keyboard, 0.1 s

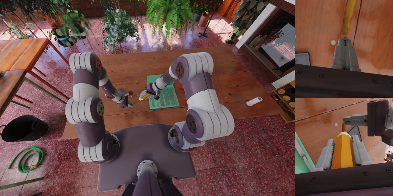R -26 618 368, -64 76 -8, -76 -64 -9, 35. L -137 729 349, 41 91 4, 11 -1 -99, 2. Base. Camera 1570, 0 87 50, 100 0 0

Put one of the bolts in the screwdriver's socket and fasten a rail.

R> a1 f1 s2 x10 L> x2
